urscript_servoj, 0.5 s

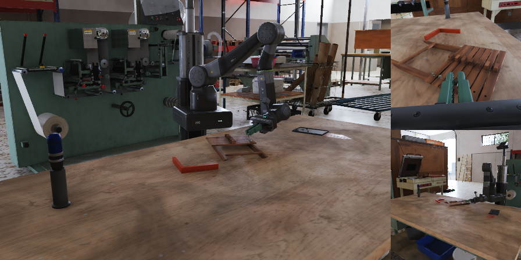R joints -36 68 103 -76 77 -9, 523 52 53, 39 -88 -26, -92 -40 1, 6. Torso joints 439. Base. Camera 1902 -624 420, -93 29 -23, 30 95 -1
servoj([-0.6205, 1.1885, 1.7946, -1.3233, 1.3369, -0.1616])
rq_move(241)
set_torso([0.439])
set_base([0.000, 0.000, 0.0000])

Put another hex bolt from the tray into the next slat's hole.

servoj([-0.5954, 1.1948, 1.7716, -1.3447, 1.3368, -0.1784])
rq_move(255)
